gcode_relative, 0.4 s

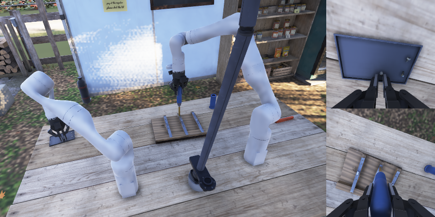R 499 -60 983, 0 -1 -100, 31 -95 1, 32. L 507 686 790, -21 -7 -98, 30 -95 0, 10. Camera -545 268 1596, 81 -17 -56, -24 -97 -5

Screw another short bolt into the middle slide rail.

T1 G91 G1 X-0.2 Y-0.5 Z0.4 A0.0 B0.0 C0.0 S22.3
T2 G91 G1 X0.0 Y0.0 Z0.0 A0.0 B0.0 C0.0 S10.0
